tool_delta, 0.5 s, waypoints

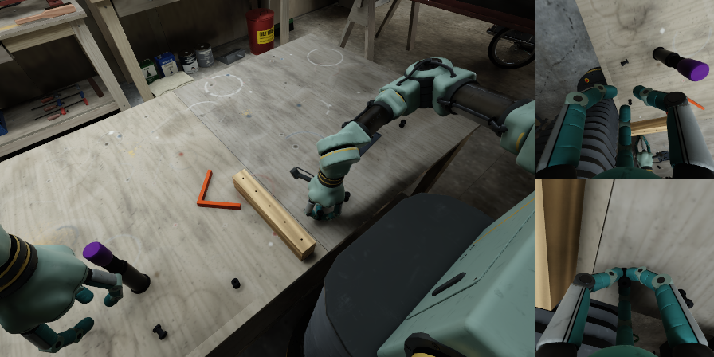R 115 637 373, -6 100 -4, 88 7 47, 7, tips 0 -12 147, 9 5 147, -11 6 146. L -275 402 88, 0 100 0, -81 0 59, 27, tips 0 22 146, 19 -10 146, -19 -10 146. Base. Camera 661, -4 78 62, 100 5 0

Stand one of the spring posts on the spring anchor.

R499501499563500500493t500505498i495497497m505496497 L499500500500500500501t500500500i500500500m500500500 B500500500
